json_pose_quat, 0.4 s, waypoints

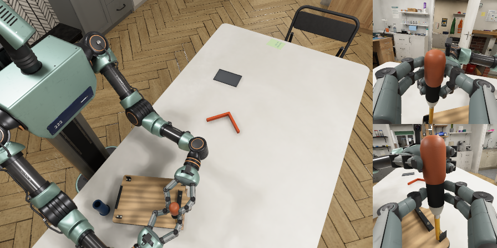R 648 -112 209, 19 98 -3, 98 -19 -1, 23, tips 0 -19 144, 12 21 146, -12 21 146. L 649 -98 257, 16 -99 1, -99 -16 3, 27, tips 0 22 144, 12 -22 146, -12 -23 146. Base. Camera 833 -250 1088, -32 46 -83, 86 51 -5
{"right": {"position": [0.648, -0.112, 0.209], "rotation": [0.444, -0.557, -0.455, -0.535], "gripper": 0.023, "thumb": [0.000, -0.019, 0.144], "index": [0.012, 0.021, 0.146], "middle": [-0.012, 0.021, 0.146]}, "left": {"position": [0.649, -0.098, 0.257], "rotation": [0.469, 0.544, -0.447, 0.533], "gripper": 0.027, "thumb": [0.000, 0.022, 0.144], "index": [0.012, -0.022, 0.146], "middle": [-0.012, -0.023, 0.146]}, "base": [0.000, 0.000, 0.000]}

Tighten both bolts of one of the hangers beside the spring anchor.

{"right": {"position": [0.648, -0.111, 0.204], "rotation": [0.446, -0.556, -0.455, -0.534], "gripper": 0.008, "thumb": [0.000, 0.011, 0.129], "index": [0.012, -0.005, 0.135], "middle": [-0.012, -0.006, 0.135]}, "left": {"position": [0.649, -0.098, 0.253], "rotation": [0.470, 0.544, -0.448, 0.531], "gripper": 0.013, "thumb": [0.000, -0.009, 0.129], "index": [0.012, 0.002, 0.136], "middle": [-0.012, 0.004, 0.135]}}
